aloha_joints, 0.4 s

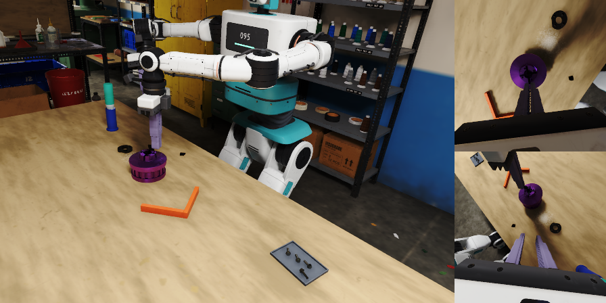R joints 74 66 -69 121 -84 73 13, 424 -180 941, 16 43 -89, 66 -72 -23, 30. L joints 86 10 -89 68 -93 89 3, 533 32 874, 0 0 -100, -82 -57 0, 4. Torso joints 332. Base. Camera 1010 854 1337, -61 -64 -46, -74 67 6
[1.510, 0.178, -1.551, 1.194, -1.631, 1.561, 0.060, 0.03, 1.295, 1.152, -1.200, 2.108, -1.474, 1.272, 0.228, 0.23, 0.332, 0.000, 0.000, 0.000]

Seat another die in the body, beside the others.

[1.503, 0.181, -1.554, 1.198, -1.635, 1.554, 0.060, 0.00, 1.295, 1.151, -1.199, 2.106, -1.472, 1.272, 0.227, 0.23, 0.332, 0.000, 0.000, 0.000]
